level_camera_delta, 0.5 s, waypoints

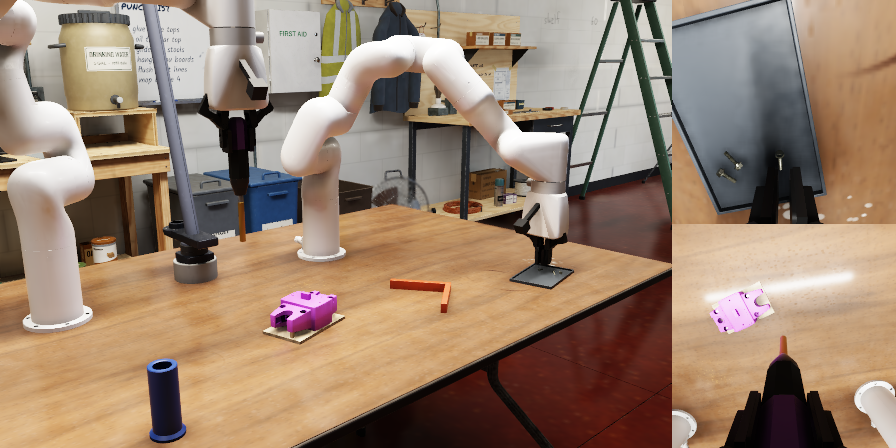R -170 111 1082, 0 100 0, -86 0 -50, 32. L 482 431 1429, 0 100 1, -62 -1 78, 8. Camera 472, 0 24 97, 100 2 0

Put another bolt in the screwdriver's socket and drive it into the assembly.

R500499500500500500468 L501516498500493500501
